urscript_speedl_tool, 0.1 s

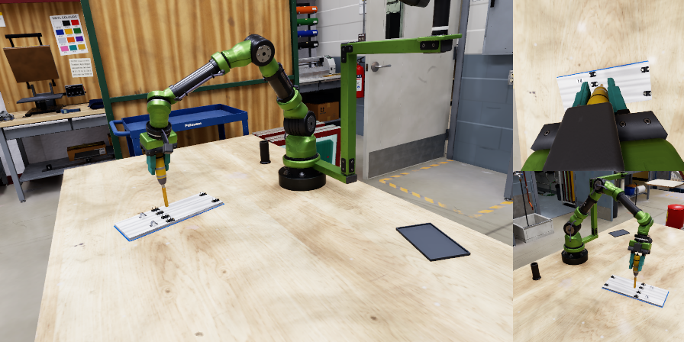R -325 321 1010, -26 91 31, 77 0 64, 33. Camera 473, -3 33 94, 100 8 0

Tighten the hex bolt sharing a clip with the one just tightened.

speedl(in_tool([0.003, -0.009, 0.010, -0.02, 0.00, 0.04]), a=5)
rq_move(255)
